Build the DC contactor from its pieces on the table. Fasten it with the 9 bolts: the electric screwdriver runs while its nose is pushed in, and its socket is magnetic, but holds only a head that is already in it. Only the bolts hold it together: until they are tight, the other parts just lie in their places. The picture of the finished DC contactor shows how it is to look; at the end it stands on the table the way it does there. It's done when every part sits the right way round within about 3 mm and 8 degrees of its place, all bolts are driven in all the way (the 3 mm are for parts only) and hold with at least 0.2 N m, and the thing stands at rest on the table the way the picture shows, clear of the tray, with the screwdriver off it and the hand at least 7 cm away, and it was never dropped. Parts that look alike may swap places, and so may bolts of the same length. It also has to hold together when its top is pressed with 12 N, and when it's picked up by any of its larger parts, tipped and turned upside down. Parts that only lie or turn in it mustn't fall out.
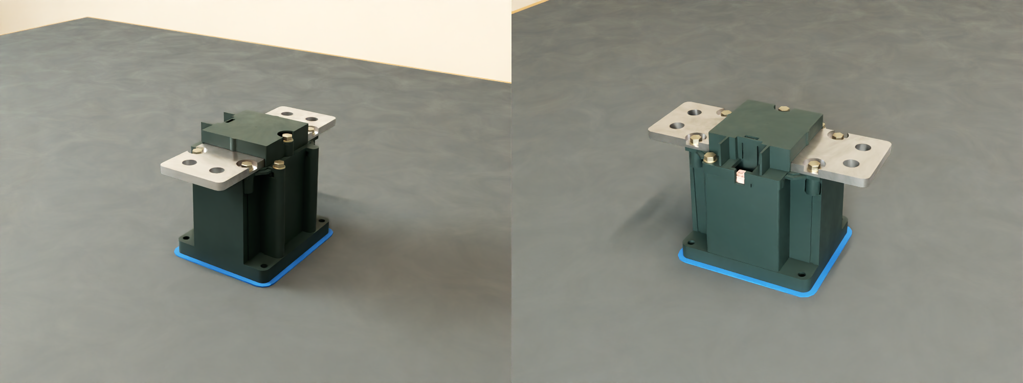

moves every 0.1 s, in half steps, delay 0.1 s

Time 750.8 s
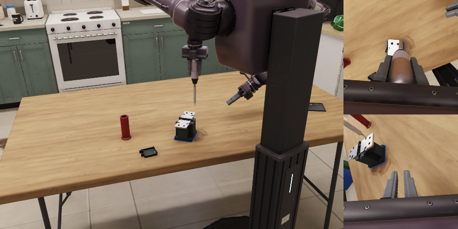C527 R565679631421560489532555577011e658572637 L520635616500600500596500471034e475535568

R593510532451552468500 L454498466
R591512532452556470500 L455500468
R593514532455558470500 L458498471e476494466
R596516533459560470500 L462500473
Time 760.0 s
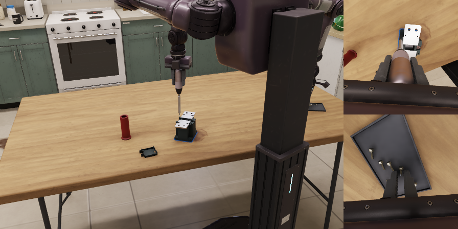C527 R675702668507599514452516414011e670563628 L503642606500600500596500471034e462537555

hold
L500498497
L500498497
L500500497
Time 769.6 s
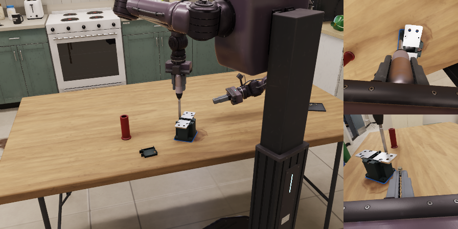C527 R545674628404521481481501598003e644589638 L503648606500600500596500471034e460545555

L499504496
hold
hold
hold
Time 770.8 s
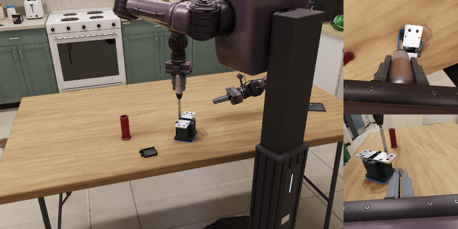C527 R545674628404521481481501598003e644589638 L503648606500600500596500471034e460546555

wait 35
L499502496
L499500496
L499494496
L498488497
L503476500
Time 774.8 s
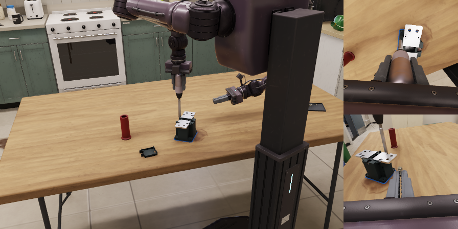C527 R545674628404521481481502598003e644589638 L503647606500600501596500471034e460545554

L511462505
L527458511
L543460519e526480533
L559466529
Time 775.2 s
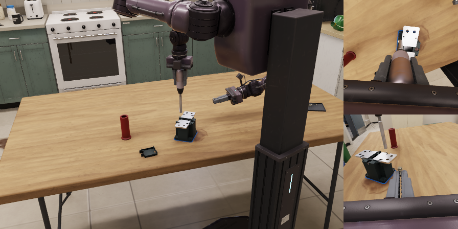C527 R544674628404521481481501598003e644588638 L506641607500600501596500471034e461543555

L574472536e554474560
L585474541e570470566
L591472546
L590474545
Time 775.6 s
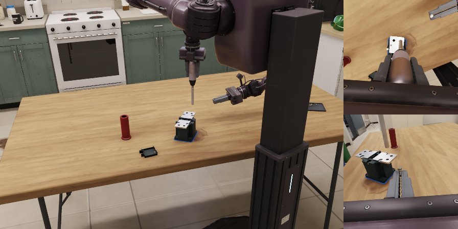C527 R544674628404521481481502598003e644588638 L521635615500600500596500471034e473537567

L580476544e573496552
L566482535e569488540
L554486528e564480529
L536490516
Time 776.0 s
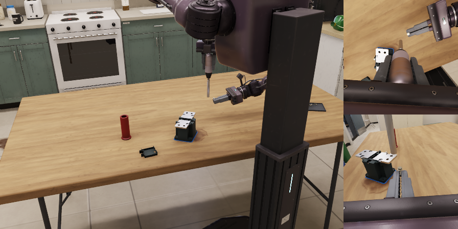C527 R545674628404521481481502598003e644588638 L540630625500600500596500471034e488535578

L519492509
L507496500500500500500
L500498497
hold
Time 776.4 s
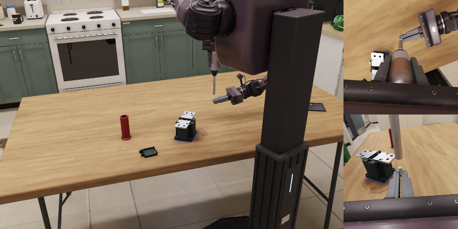C527 R545674628404521481481502598003e644588638 L545629628500600500596500471034e494533580

hold
hold
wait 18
L499502498
L500508500
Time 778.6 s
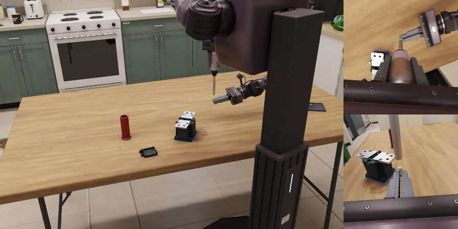C527 R545674628404521481481502598003e644588638 L545629628500600500596500471034e494534580

L500510497
L500510497
L499508496
L501506494
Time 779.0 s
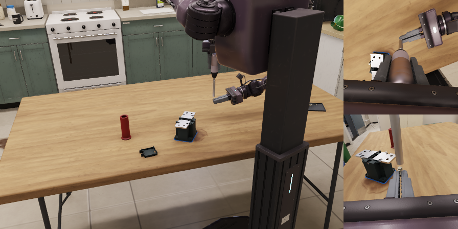C527 R545674628404521481481502598003e644588638 L545632629500600500596500471034e494535581

hold
L500500497
hold
L499498498
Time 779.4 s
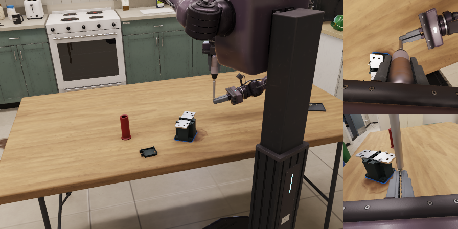C527 R545674628404521481481502598003e644588638 L545633629500600500596500471034e495536581

L498498497
hold
L498498494
L501498494
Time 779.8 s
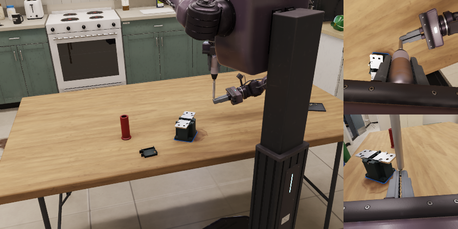C527 R545674628404521481481502598003e644588638 L545634629500600500596500471034e494536581

hold
hold
L500498497
L502498499500502500500
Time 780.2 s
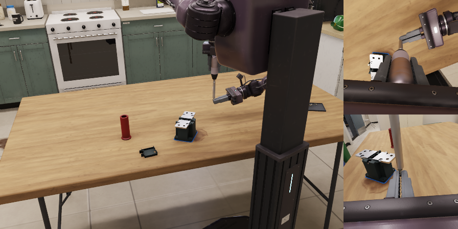C527 R545674628404521481481502598003e644588638 L545634628500600500596500471034e495536581

L499496498500516500500e508490501
L496496498500530500500
L498496497500536500500
L499498496500536500500
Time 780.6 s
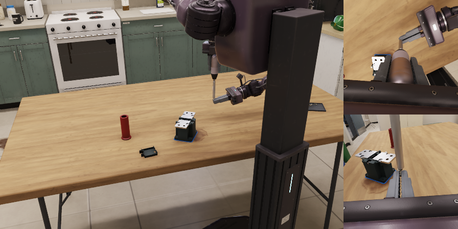C527 R545674628404521481481501598003e644588638 L545634629500600500591500459034e495535581

L500498497500538500500
L499498496500538500500
L499498496503536500500e509486499
L499498496502536499500
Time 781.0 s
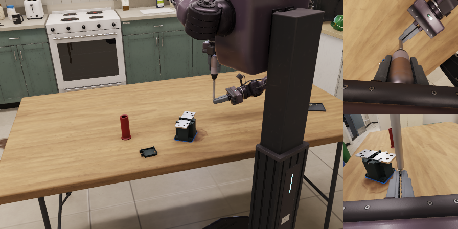C527 R545674628404521481481502598003e644588638 L545634629500600500576500435034e496533581

L499496496500538500500
L500496497500538500500
L502498496500536500500
L500498497500536500500
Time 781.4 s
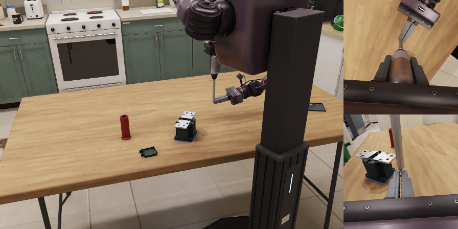C527 R544674628404521481481501598003e644588638 L545634628500600500554500416034e498530581

L499498496500538500500e513486501
L498498497501538502500
L498500497501536502500
L499500496500536500500
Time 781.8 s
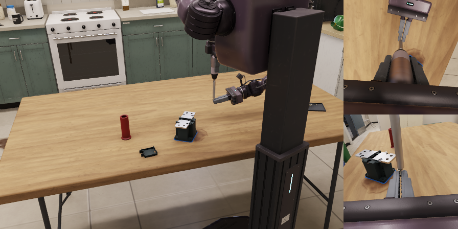C527 R545674628404521481481501598003e643588638 L545634628500600500527500404034e500527580

L499498496500536500500
L500498497500534500500
L499500498500522500500
hold
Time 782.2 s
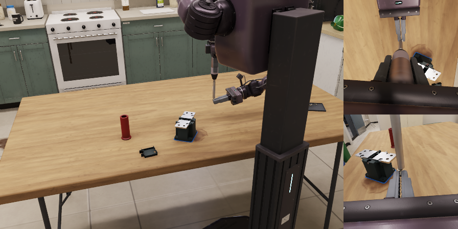C527 R545674628404522481481502598003e643588638 L545634628500600500500500400034e501525580

L499498496
L499498496
hold
hold
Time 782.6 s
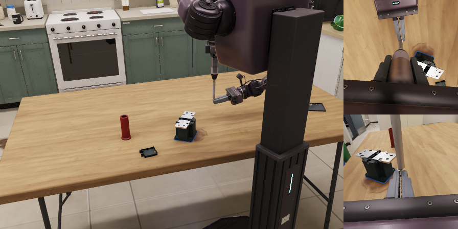C527 R544674628404522481481501598003e643588638 L545634628500600500497500400034e501525580

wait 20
L500496497
L499494496
L500494493
R500498497 L499496491
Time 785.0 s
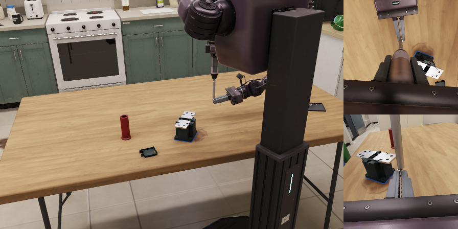C527 R544674628404521481481501598003e643588638 L545634628500600500497500400034e501524580

hold
L499498496
hold
L499498496
hold
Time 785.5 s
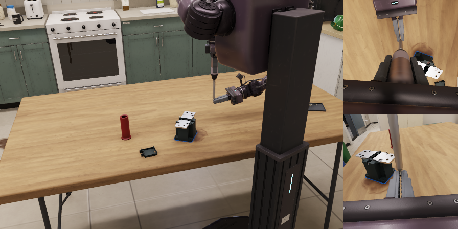C527 R544674628404521481481502598003e644588638 L545634628501600500497500400034e501524580

L501498494
hold
hold
L500496497
hold
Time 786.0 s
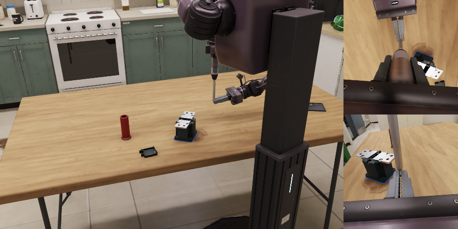C527 R545674628404521481481502598003e644588638 L545634627500600501497501400034e501524580

L499498498
L498498497500496500500
L498498497500482500500e501504502
L499498496500470500500
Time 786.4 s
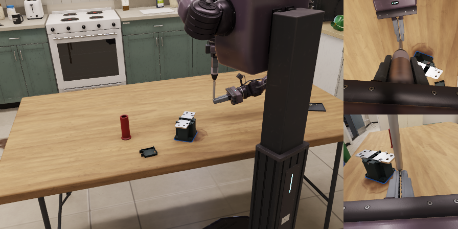C527 R545674628404521481481502598003e644588638 L545634628500600500498500400034e501525580

L499498496500464500500
L499498496500462500500
L499498496500462500500
L499498496500462500500
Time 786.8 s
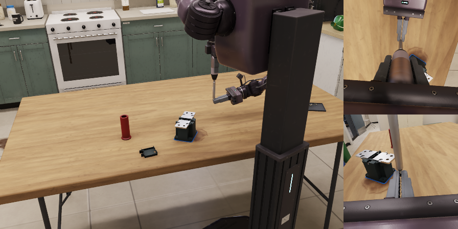C527 R544674628404521481481502598002e644588638 L545634628500600501524501403034e499527580

L498496497499462498500e500510503
L498496497499464498500
L500496497498464501500
L500496497498462501500
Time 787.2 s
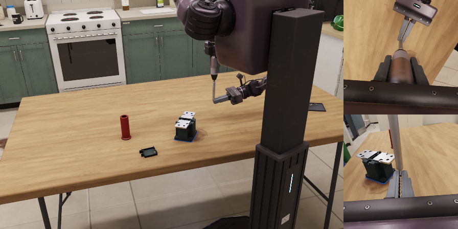C527 R544674628404521481481501598003e644588638 L545634628501600501551500414034e497529580

L499496496500462500500
L499496496500464500500
L499496496500464500500
L499498496500462500500
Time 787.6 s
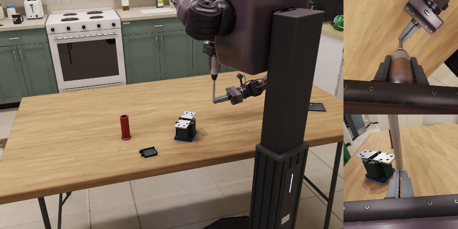C527 R544674628404521481481501598002e644588638 L545634628500600500573500432034e496532581

L499498496500462500500
L500498497500462500500e502508503
L500498497499464498500
L500498497500468500500
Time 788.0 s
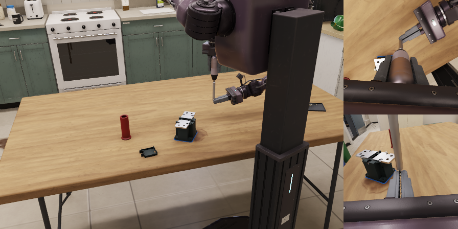C527 R545674628404521481481501598002e644588638 L545635628500600501590501457034e495535581

L501498494500480500500
hold
hold
hold
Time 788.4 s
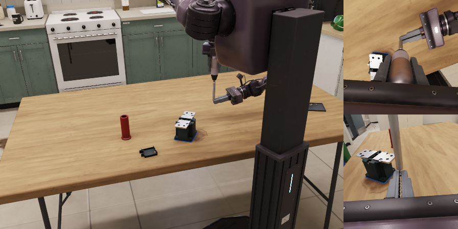C527 R545674628404521481481501598003e644588638 L545635628500600500596500471034e495536581

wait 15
R499498498500500500514
R499498498500500500511
hold
hold
hold
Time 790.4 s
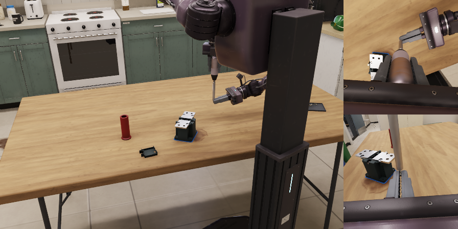C527 R544674628404521481481501598006e644588638 L545635628499600501596501471034e495536581

hold
hold
hold
hold
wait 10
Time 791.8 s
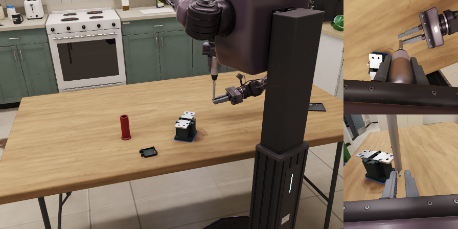C527 R544674628404521481481502598014e644588638 L545635628500600500596500471034e495536581

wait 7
R503498498
R509500499
R520500501
R535502505496502498500
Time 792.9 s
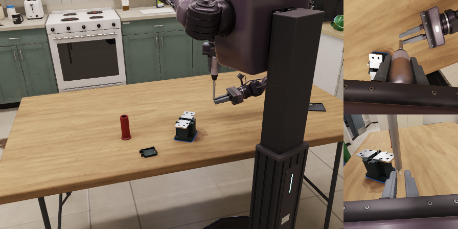C527 R546674628404521481481502598014e644588638 L545635628500600500596500471034e495536581

R551504511488504494497e520486498 L499496496
R563506517479508488507 L496496491
R574508522466512480500 L489496481
R586510523453518474500 L481496469
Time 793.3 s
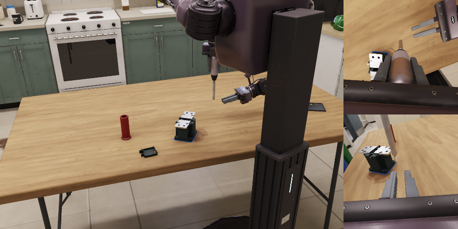C527 R558675631405526483486515598011e649585637 L545635627500600500596500471034e494536581

R593510525444522468500 L471498455
R598510529439526465500 L462500441e453492472
R601508532439530465500 L457500435
R601510529439534465500 L457496435
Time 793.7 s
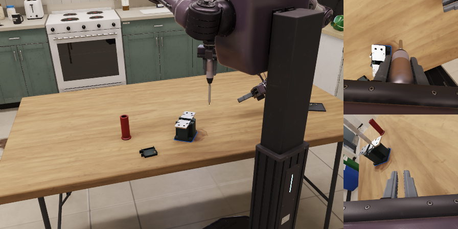C527 R580678638410541485512557582011e660575634 L538635617500600500596500471034e485535576

R598510529439538465500 L458494437500500500500
R598510529442540465500 L459496438e455490460
R600510528444544466500 L459498438
R602510527446546465500 L458498437
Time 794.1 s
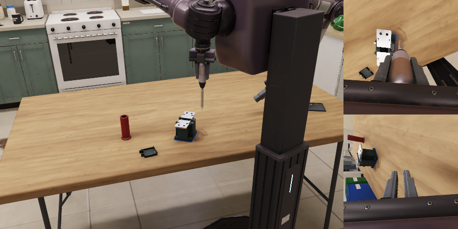C527 R602680645419557488549578540011e668566629 L528635604500600501596500471034e474534567

R604510527447548466500 L459500438500500500500
R604510534450552467500 L464506445
R604512537453554467500 L469512456e476500466
R602512534454556469500 L477514470
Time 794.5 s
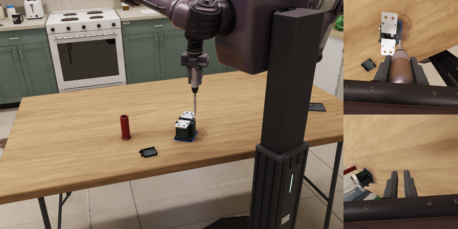C527 R626683652431572490573567484011e673559626 L520636591500600501596500471034e464534557

R599512533458560471500 L486512483
R598510532461562469500 L493508490
R595508528464564469500 L497504495
R597508530467566470500 L499500496
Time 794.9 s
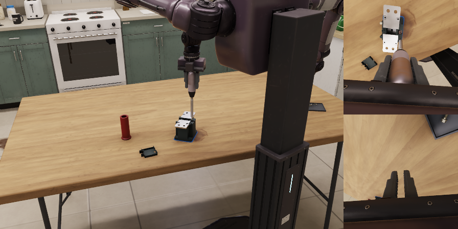C527 R648686659446584494565537434011e674558624 L517639588500600501596500471034e461535553

R597510530469566473500 L499498496
R592512531473562475500
R582518526480554478500
R565524520486544483500
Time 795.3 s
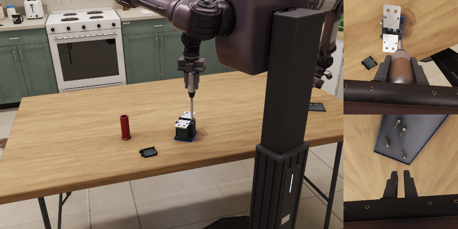C527 R669688666461592496529508405011e673559625 L517639588500600501596500471034e461535553

R547528511489530488500
R526528506494518492500e477536516
R509524503
R501514502502502499500
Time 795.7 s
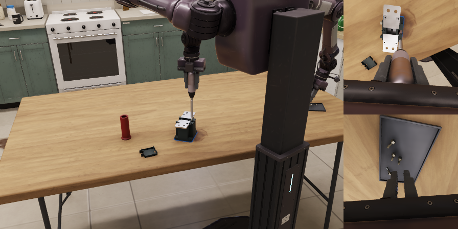C527 R678695669467594497509499400011e669566628 L517639588500600501596500471034e461535553

R499508496
R498502497500500500500
hold
hold
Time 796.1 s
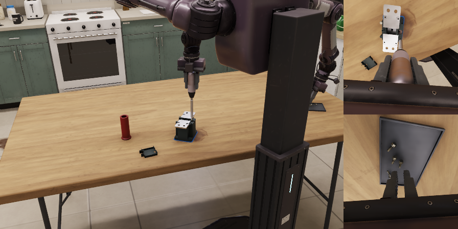C527 R678697669467594497508499400011e668569629 L517639588500600501596500471034e461535553

hold
hold
hold
hold
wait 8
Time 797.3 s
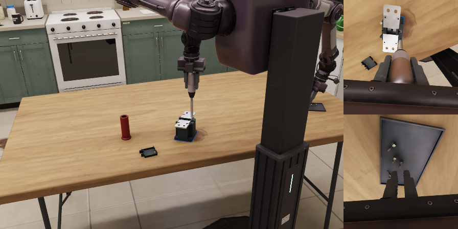C527 R678697669467594497508500400011e668569629 L517639588500600501596500471034e461535553

hold
hold
hold
hold
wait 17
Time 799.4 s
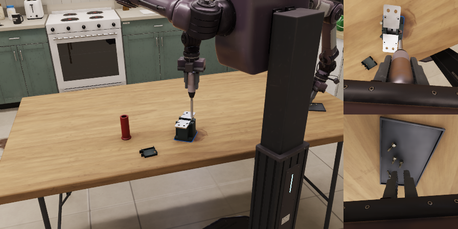C527 R678697669467594497508500400011e668569629 L517639588500600501596500471034e461535553

hold
hold
hold
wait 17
R499504498 L499500496
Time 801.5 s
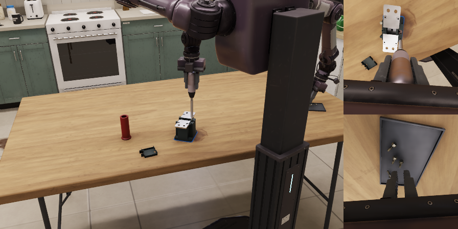C527 R678697669467594497508500400011e668569629 L517639588500600501596500471034e461535553

R498512497 L499504496
R499516496502502499500 L499506498
R500516497 L498508501
R499514496 L499508498
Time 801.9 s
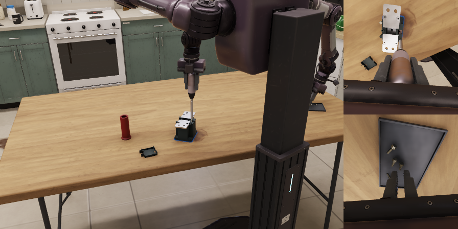C527 R678700669468595497508500400011e667572629 L517640588500600500596500471034e461535554

R499512496500500500489 L498506497
R499504496 L499504498
hold
R500500497 L502500499
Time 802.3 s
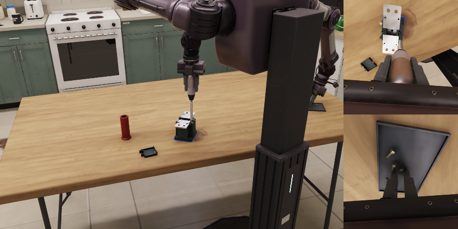C527 R678702669468595498508500400011e666575629 L516642589500600501596500471034e461537554

hold
hold
L499498496
L499500496
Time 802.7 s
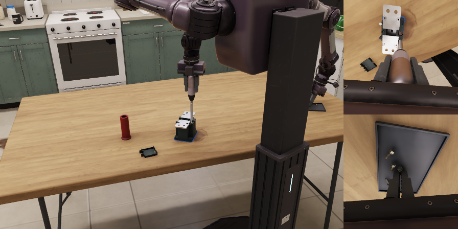C527 R678702669468595497508500400003e666575628 L517643589500600501596500471034e462537555

hold
hold
L500498497
hold
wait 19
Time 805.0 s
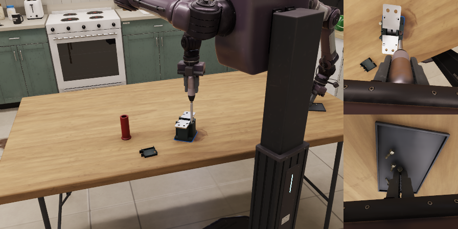C527 R678702669468595497508500400003e666575628 L516643589500600501596500471034e461537555

L500502497
L500506497
L500506497
L500506497
L500504497
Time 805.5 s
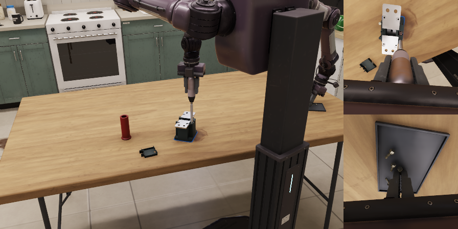C527 R678702669468595497508500400003e666575628 L516645589500600501596500471034e462538555

L500504497
L500502497
L500502497
hold
hold
